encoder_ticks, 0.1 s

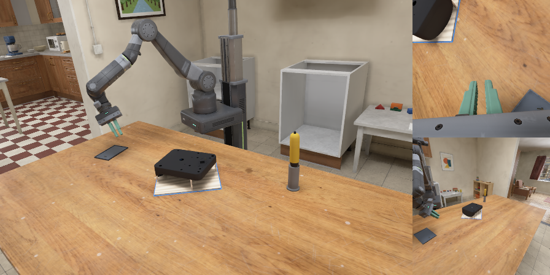R joints -5 52 67 36 72 -81, 609 115 133, -16 55 -82, 92 -23 -33, 11. Torso joints 449. Base. Camera 876 1428 630, -45 -80 -40, -85 52 -8
1997,2644,2812,2454,2869,1122,11,449,0,0,2048

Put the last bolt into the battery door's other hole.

1994,2651,2795,2415,2870,1046,11,449,0,0,2048
